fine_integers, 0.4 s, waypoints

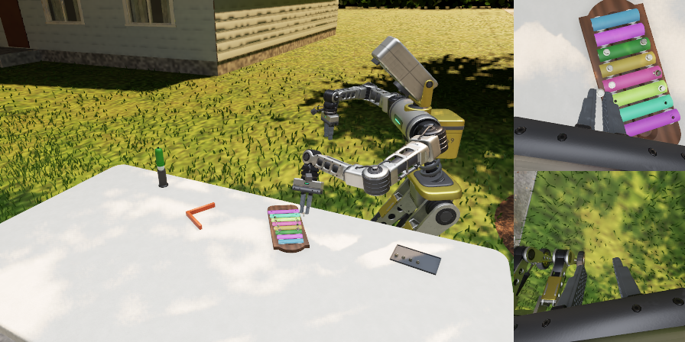R 349 -330 153, 1 0 -100, 31 -95 0, 40. L 503 266 64, 13 41 -90, 93 -36 -3, 11. Base. Camera 605 1526 835, 6 -90 -43, -100 -6 -2
34861,-32992,15334,31028,4855,85,4000,50278,26573,6359,-23321,-15884,-5088,1089,0,0,0

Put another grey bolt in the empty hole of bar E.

34843,-32993,15327,31039,4857,81,4000,53074,24694,5193,-22777,-15525,-6166,835,0,-10,1
